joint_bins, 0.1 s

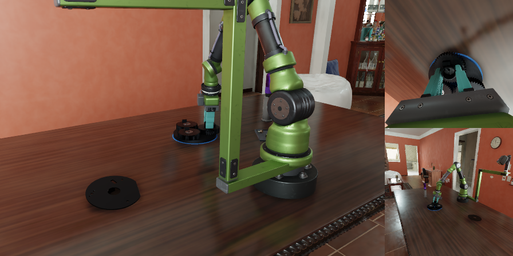R joints -5 24 -10 117 -8 33 -76, 406 -42 813, 18 -8 -98, -88 43 -20, 33. Camera -494 604 1175, 80 -51 -33, -54 -84 0

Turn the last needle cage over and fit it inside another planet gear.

133 130 131 124 130 136 121 0
